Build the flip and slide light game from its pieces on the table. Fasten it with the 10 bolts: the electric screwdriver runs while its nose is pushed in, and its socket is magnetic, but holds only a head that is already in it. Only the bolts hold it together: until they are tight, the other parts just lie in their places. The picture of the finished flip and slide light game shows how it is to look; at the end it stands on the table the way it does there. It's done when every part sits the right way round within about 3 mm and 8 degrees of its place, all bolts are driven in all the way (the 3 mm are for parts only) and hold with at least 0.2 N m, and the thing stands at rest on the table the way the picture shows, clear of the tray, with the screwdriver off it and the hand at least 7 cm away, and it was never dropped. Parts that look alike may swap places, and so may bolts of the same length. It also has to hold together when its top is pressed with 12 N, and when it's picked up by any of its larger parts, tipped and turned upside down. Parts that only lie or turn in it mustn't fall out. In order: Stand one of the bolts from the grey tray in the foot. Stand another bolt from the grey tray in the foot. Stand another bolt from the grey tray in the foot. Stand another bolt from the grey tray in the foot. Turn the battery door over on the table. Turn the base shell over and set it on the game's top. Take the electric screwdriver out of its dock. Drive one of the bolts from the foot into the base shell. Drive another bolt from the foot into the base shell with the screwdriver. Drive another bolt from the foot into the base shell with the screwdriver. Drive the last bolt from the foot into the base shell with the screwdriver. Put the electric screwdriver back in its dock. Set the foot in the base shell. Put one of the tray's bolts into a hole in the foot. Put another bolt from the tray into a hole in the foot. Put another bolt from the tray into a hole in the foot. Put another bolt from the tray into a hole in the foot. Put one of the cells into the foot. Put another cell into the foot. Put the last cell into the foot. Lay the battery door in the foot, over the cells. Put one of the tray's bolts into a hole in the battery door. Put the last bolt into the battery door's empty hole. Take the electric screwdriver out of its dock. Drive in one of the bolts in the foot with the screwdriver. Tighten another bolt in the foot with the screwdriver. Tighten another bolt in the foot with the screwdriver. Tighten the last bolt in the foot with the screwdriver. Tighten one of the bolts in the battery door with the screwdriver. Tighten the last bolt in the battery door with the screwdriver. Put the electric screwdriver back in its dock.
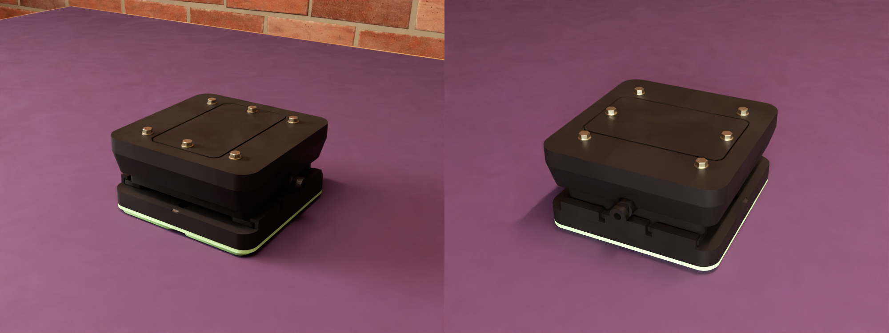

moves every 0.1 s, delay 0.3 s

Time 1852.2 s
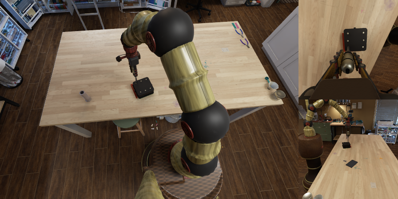C565 R471687390500600499540499408032e510552317

hold
hold
hold
hold
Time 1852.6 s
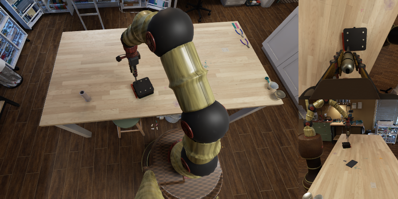C565 R471687390499600500539500408032e511552317

hold
hold
hold
hold
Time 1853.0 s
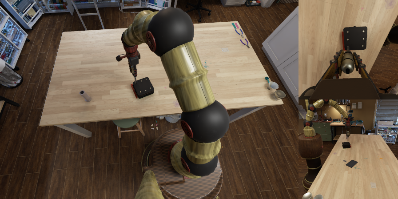C565 R472687390500600501539501408032e511552316

hold
hold
hold
hold
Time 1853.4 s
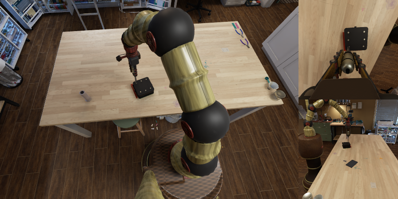C565 R472687390501600500539500408032e510552316

hold
hold
hold
hold
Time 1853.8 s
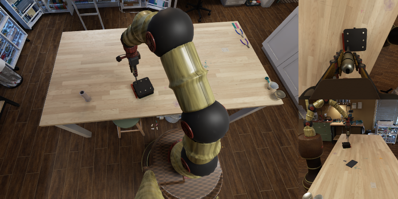C565 R471687389501600499540498408032e510552317

hold
hold
hold
hold
